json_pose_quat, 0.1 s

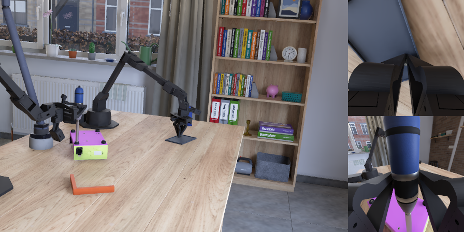R 221 -74 976, 38 92 4, 92 -38 1, 34. L 523 420 775, 0 0 -100, -71 70 0, 2. Camera 897 -1465 1298, -21 95 -22, 97 23 7
{"right": {"position": [0.221, -0.074, 0.976], "rotation": [0.399, -0.575, -0.386, -0.601], "gripper": 0.034}, "left": {"position": [0.523, 0.420, 0.775], "rotation": [0.002, -0.387, 0.922, 0.000], "gripper": 0.002}}

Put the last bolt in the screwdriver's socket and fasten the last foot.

{"right": {"gripper": 0.029}, "left": {"position": [0.521, 0.420, 0.778], "rotation": [-0.004, -0.388, 0.922, 0.002], "gripper": 0.000}}
